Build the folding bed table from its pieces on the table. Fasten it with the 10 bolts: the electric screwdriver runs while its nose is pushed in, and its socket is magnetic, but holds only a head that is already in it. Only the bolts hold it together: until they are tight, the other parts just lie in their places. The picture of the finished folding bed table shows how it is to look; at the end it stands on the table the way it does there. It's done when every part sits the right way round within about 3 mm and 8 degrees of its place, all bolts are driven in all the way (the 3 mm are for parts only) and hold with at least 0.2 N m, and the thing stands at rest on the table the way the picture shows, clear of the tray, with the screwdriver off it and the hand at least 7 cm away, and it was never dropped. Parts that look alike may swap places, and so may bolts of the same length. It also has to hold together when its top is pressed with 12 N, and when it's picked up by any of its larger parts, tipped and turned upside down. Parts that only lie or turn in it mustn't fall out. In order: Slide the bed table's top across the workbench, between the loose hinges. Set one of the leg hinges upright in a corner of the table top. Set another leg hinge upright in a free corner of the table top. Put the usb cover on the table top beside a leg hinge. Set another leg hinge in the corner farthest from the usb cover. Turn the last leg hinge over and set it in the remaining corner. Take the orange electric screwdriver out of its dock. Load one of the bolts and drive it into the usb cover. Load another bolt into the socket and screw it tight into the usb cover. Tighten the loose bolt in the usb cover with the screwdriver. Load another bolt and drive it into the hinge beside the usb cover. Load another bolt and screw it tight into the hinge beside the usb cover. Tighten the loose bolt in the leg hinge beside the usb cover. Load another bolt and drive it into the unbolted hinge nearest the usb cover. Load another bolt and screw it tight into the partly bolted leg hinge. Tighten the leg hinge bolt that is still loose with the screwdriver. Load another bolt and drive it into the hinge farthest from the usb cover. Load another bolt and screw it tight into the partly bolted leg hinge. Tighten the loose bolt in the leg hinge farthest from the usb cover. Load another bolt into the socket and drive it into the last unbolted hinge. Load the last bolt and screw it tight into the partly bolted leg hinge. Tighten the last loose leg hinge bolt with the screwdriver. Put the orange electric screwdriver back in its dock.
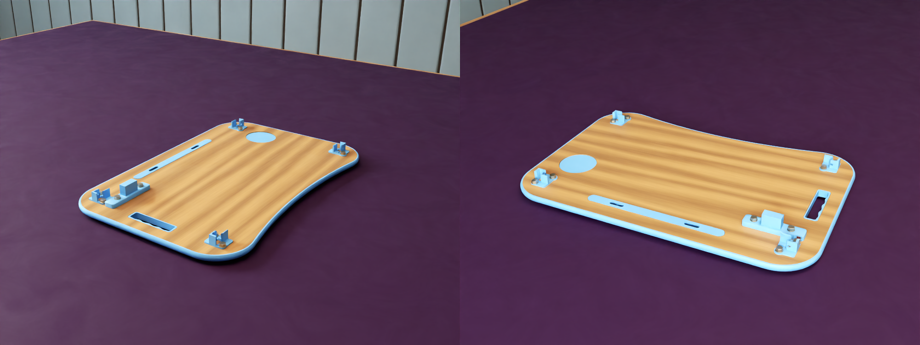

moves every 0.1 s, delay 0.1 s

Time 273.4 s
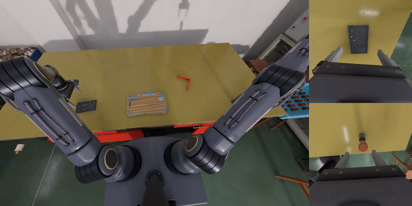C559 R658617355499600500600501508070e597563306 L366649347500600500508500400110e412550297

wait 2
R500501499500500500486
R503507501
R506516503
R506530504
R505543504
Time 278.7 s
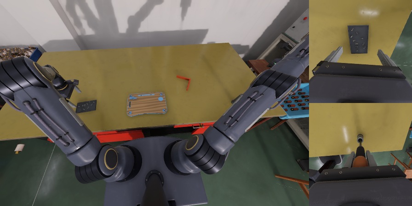C559 R661613356500600500600500508034e601570308 L366649346500600500508500400110e412550297

R499497499
hold
hold
hold
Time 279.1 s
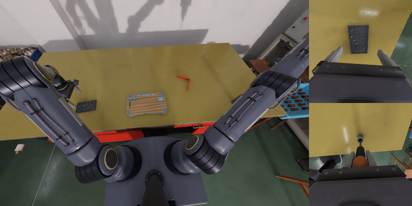C559 R661612356500600500600500508034e601570308 L366649346500600500508500400110e412550297

hold
B500505500
B500518500
B500533500
B500546500
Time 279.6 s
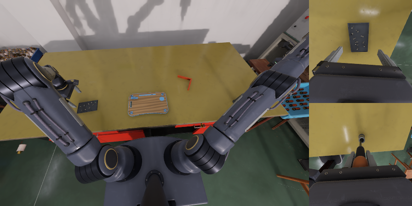C559 R660613356499600500600501508034e600570308 L365649346499600500508500400110e410550297

B500553500
B500555500
B500553500
B500544499
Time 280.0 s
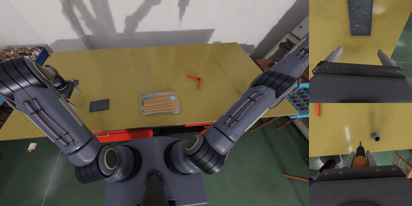C559 R661612356500600500600500508034e602570308 L366649346500600500508500400110e413550297

B500532500
B500517500
hold
hold
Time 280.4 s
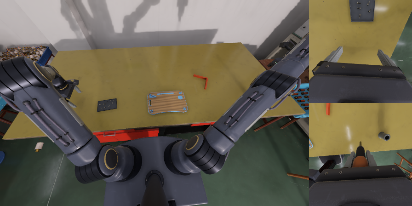C559 R662612356500600500600500508034e602570308 L367649347500600500508500400110e413550297

hold
hold
hold
hold
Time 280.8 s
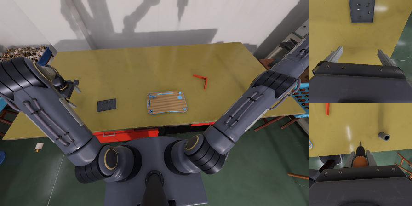C559 R661612356500600500600500508034e601570308 L366649346500600500508500400110e412550297

hold
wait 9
L500500499
R494498499 L506500499
R486498499 L515499500
